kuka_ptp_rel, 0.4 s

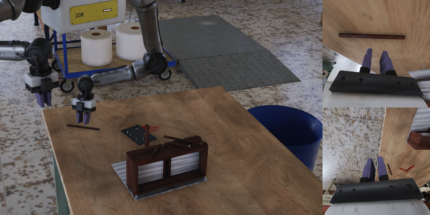R joints 45 74 -56 129 75 -90 52, 369 -350 419, 0 0 -100, 0 100 0, 12. L joints 8 15 -117 96 -13 -73 61, -37 -13 54, 14 -19 -97, 84 54 1, 23. Torso joints 583. Base. Camera 1778 -906 1174, -71 52 -46, 58 81 2

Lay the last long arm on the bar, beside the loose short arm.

L: PTP_REL {A1 -1.47, A2 -0.20, A3 -0.42, A4 -1.13, A5 -2.13, A6 0.75, A7 1.07}
